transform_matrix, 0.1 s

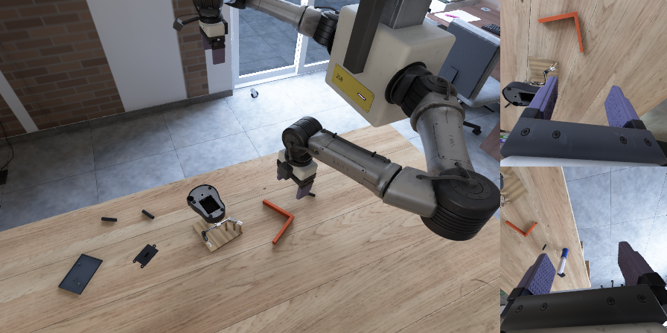R 484 -238 1231, 0 0 -100, 0 -100 0, 94. L 425 234 1064, 1 0 -100, -21 98 0, 71. Base. Camera 750 667 1701, -28 -62 -73, -92 39 2
right matrix: 1.000 0.002 0.002 0.484 0.002 -1.000 0.001 -0.238 0.002 -0.001 -1.000 1.231; gripper: 0.094
left matrix: -0.979 -0.206 0.008 0.425 -0.206 0.979 0.000 0.234 -0.008 -0.002 -1.000 1.064; gripper: 0.071
base: 0.000 0.000 0.000

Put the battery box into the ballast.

right matrix: 1.000 0.002 0.003 0.484 0.002 -1.000 0.001 -0.238 0.003 -0.001 -1.000 1.231
left matrix: -0.971 -0.240 0.000 0.404 -0.240 0.971 -0.001 0.208 0.001 -0.001 -1.000 1.022
